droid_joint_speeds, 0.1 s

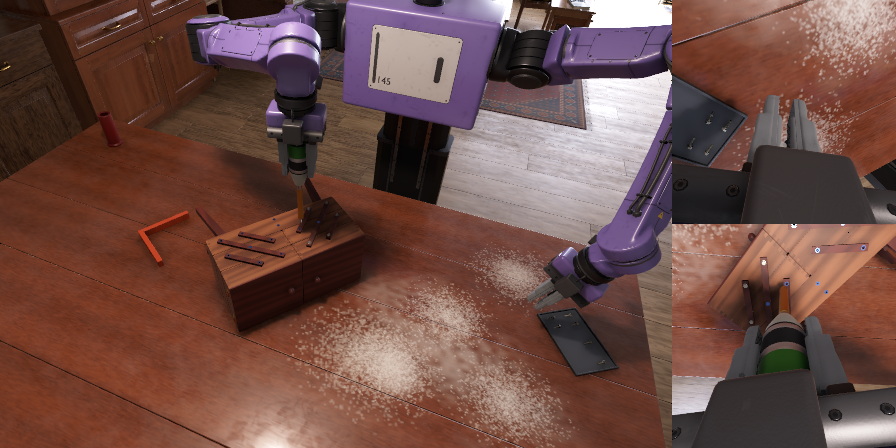R joints 93 35 102 98 -39 -129 95, 494 -110 320, 0 0 -100, 26 -97 0, 37. L joints 139 55 -2 101 -19 -51 -24, 427 389 97, -3 -36 -93, -41 -84 34, 10. Torso joints 774. Base. Camera 1066 182 785, -68 -25 -69, -38 93 3

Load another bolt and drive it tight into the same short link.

[0.03, 0.01, 0.01, -0.04, 0.06, -0.05, -0.01, 0.71, -0.04, 0.02, -0.10, -0.19, -0.60, 0.09, -0.70, 0.89, -0.037, 0.000, 0.000, 0.00]
